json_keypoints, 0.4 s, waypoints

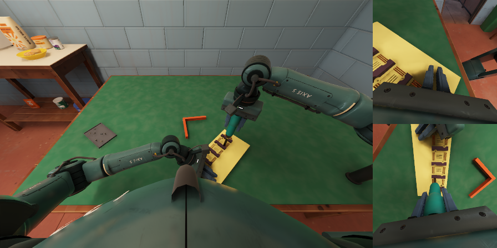R 417 -175 161, 1 0 -100, 51 86 1, 35. L 273 -101 27, -26 -73 -63, -94 34 0, 9. Base. Head 0 48. Camera 108 0 512, 67 0 -74, 0 -100 0
{"right": {"points": [416.3, -175.5, 280.5, 403.1, -198.7, 160.4, 430.8, -151.6, 160.6]}, "left": {"points": [304.7, -13.4, 103.4, 259.6, -95.9, 27.4, 286.8, -105.7, 27.4]}, "base": [0.0, 0.0, 0.000], "head": [-0.001, 0.836]}

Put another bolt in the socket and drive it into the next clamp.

{"right": {"points": [416.3, -175.9, 274.5, 411.7, -184.2, 154.4, 422.3, -166.2, 154.6]}, "left": {"points": [305.0, -13.6, 101.8, 259.6, -95.6, 25.4, 287.4, -105.6, 25.4]}, "base": [0.0, -0.1, 0.000], "head": [-0.004, 0.835]}
